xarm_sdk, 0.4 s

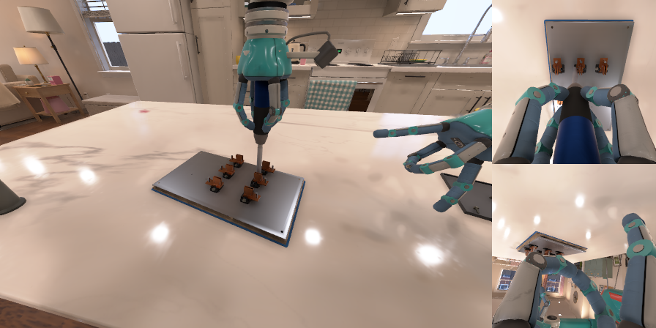R 420 -261 92, -14 73 -66, -86 24 44, 0, tips 0 -5 111, 75 0 122, 0 6 111, -83 0 119. L 467 2 154, 0 -1 -100, -91 -41 1, 23, tips 0 20 121, 17 0 122, 0 -17 121, -20 0 122. Base. Camera 165 7 262, 83 7 -56, 8 -100 0
right.set_servo_cartesian([420.0, -260.5, 91.7, 146.3, 37.0, -127.3])
right.set_gripper_position(0)
right.move_thumb(0.0, -5.0, 110.5)
right.move_index(74.9, 0.0, 121.9)
right.move_middle(0.0, 6.0, 110.7)
right.move_ring(-82.7, 0.0, 119.0)
left.set_servo_cartesian([466.6, 2.5, 154.2, 179.7, -0.5, -65.8])
left.set_gripper_position(158)
left.move_thumb(0.0, 19.7, 121.4)
left.move_index(17.2, 0.0, 121.7)
left.move_middle(0.0, -17.1, 121.4)
left.move_ring(-19.6, 0.0, 121.6)
base.move(0.0, 0.0, 0.0)

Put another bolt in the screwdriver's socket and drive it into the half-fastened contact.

right.set_servo_cartesian([408.4, -230.1, 95.5, 166.9, 52.0, -95.2])
right.move_thumb(0.0, -0.5, 107.3)
right.move_index(75.6, 0.0, 121.8)
right.move_middle(0.0, -1.3, 105.3)
right.move_ring(-84.8, 0.0, 117.9)
left.set_servo_cartesian([466.4, 2.7, 150.4, 179.6, -0.4, -65.8])
left.set_gripper_position(59)
left.move_thumb(0.0, -8.5, 101.8)
left.move_index(-20.9, -3.0, 89.7)
left.move_middle(-2.0, 21.9, 87.4)
left.move_ring(20.4, -2.0, 86.6)
